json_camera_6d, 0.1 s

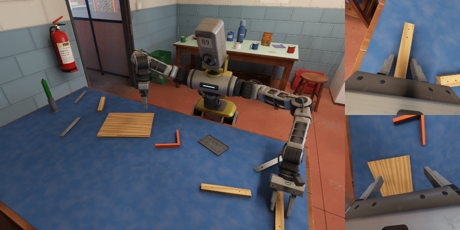R -141 -75 1049, 1 84 55, 4 55 -84, 110. L 410 360 748, -24 97 -2, -91 -21 35, 44. Base. Camera 734, -1 -84 -55
{"right": {"position": [-0.141, -0.075, 1.049], "rotation": [0.999, -0.035, 0.027, 0.042, 0.547, -0.836], "gripper": 0.110}, "left": {"position": [0.410, 0.360, 0.748], "rotation": [-0.339, -0.104, -0.935, -0.910, -0.214, 0.354], "gripper": 0.044}, "base": [0.000, 0.000, 0.000]}

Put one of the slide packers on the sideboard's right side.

{"right": {"position": [-0.142, -0.075, 1.049], "rotation": [0.999, -0.034, 0.027, 0.042, 0.547, -0.836], "gripper": 0.110}, "left": {"position": [0.415, 0.353, 0.756], "rotation": [-0.310, -0.217, -0.926, -0.911, -0.211, 0.355], "gripper": 0.044}, "base": [0.000, 0.000, 0.000]}
